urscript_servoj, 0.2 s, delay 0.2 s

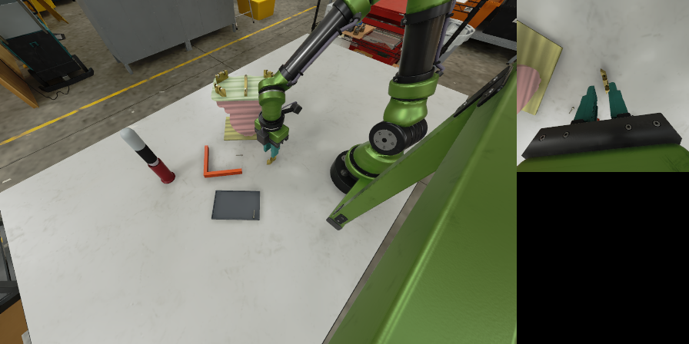R joints 15 23 55 128 -43 53 -43, 257 162 824, -2 -6 -100, -100 1 2, 24. Camera 28 452 1291, 36 -36 -86, -71 -71 0
servoj([0.2620, 0.3950, 0.9600, 2.2351, -0.7482, 0.9283, -0.7574])
rq_move(189)

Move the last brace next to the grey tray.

servoj([0.2849, 0.4081, 0.9461, 2.3164, -0.7536, 0.7667, -0.7328])
